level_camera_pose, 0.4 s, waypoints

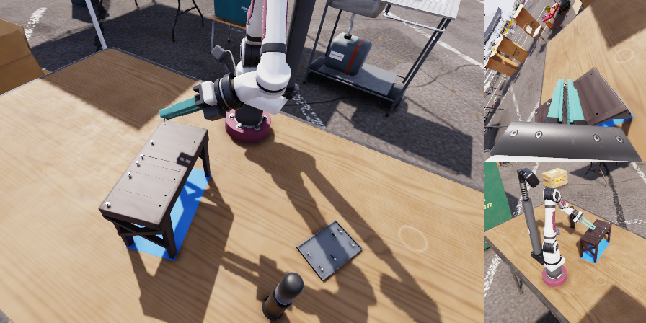R -142 352 432, -87 48 11, 45 68 58, 6. Camera 619, 5 76 65, 100 -7 0
R465588358413548511545568558006

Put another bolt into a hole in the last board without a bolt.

R460591367408536514526531591003
